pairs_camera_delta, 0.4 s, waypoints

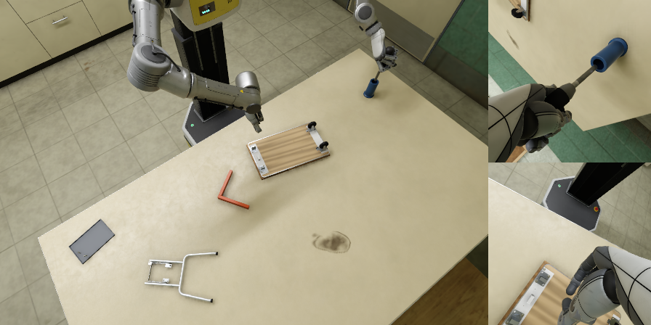R 56 -126 1202, 37 83 41, -13 -39 91, 0, tips 18 39 122, 19 62 124, 7 47 80, -11 43 71. L 639 -433 1240, 96 26 12, 27 -96 -4, 0, tips 25 -83 120, 26 -82 98, 6 -49 84, -11 -37 74. Base. Camera 1894, -5 -47 -88

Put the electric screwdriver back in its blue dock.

R: position x=+0 y=+0 z=+0 thumb thumb_x=+0 thumb_y=+0 thumb_z=+0 index index_x=-1 index_y=+0 index_z=+0 middle middle_x=+0 middle_y=+0 middle_z=+0 ring ring_x=+0 ring_y=+0 ring_z=-1 | L: position x=+0 y=+2 z=+6 rotation rx=-0.3 ry=-0.7 rz=-0.2 thumb thumb_x=+3 thumb_y=-13 thumb_z=-10 index index_x=+0 index_y=+5 index_z=-1 middle middle_x=+0 middle_y=+0 middle_z=-4 ring ring_x=-1 ring_y=-2 ring_z=-5 | base forward=+0 left=+0 turn_left=+0.0
